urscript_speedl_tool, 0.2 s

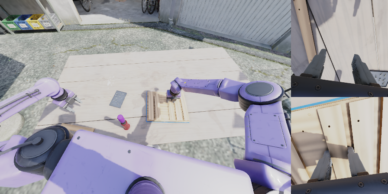R 199 685 365, 1 100 -1, 100 -1 -2, 37. L -448 569 266, -1 100 0, 38 0 92, 58. Base. Camera 1468, 0 86 51, 100 0 0

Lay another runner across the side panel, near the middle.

speedl(in_tool([0.000, 0.000, 0.000, -0.02, 0.00, 0.00]), a=5) # right
rq_move(182) # right
speedl(in_tool([0.000, 0.000, 0.000, 0.00, 0.00, 0.00]), a=5) # left
rq_move(98) # left
set_base([0.000, 0.000, 0.00])
